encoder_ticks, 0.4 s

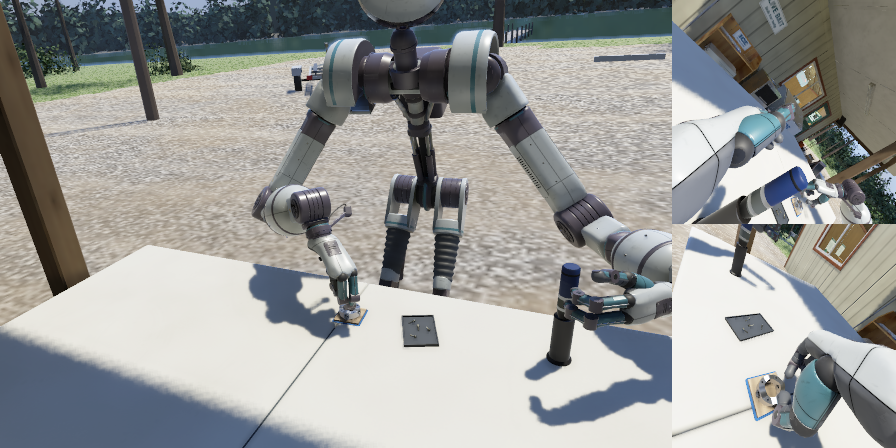R joints 45 30 -39 119 38 -76 3, 581 -14 47, 0 0 -100, 66 75 -1, 12, tips 24 35 133, 26 82 135, 9 54 93. L joints 30 35 24 78 119 -89 9, 597 473 195, -18 -98 -1, -98 18 0, 0, tips 83 -118 98, 33 -100 130, 7 -105 138. Torso joints 470. Base. Camera 1448 436 675, -81 -43 -39, -43 90 -8
2564,2385,1600,3405,2476,1184,2079,12,24,35,133,26,82,135,9,54,93,2388,2452,2318,2939,3406,1031,2146,0,83,-118,98,33,-100,130,7,-105,138,470,0,0,2048

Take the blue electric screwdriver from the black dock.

2564,2385,1599,3405,2475,1184,2079,13,24,35,133,26,82,135,9,54,93,2310,2419,2346,3056,3406,1065,2179,0,83,-118,99,34,-101,130,7,-105,137,470,0,0,2048
